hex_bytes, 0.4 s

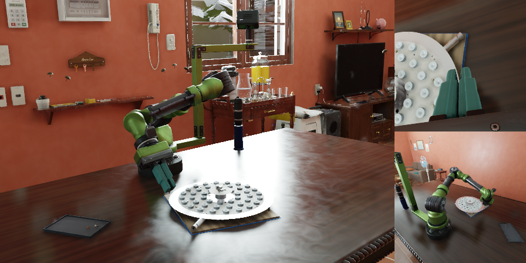R -90 374 1042, 45 74 -50, -81 10 -57, 6. Camera 1228, -1 21 98, 100 3 0

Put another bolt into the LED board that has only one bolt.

97D4B5A65837B596CBFF8
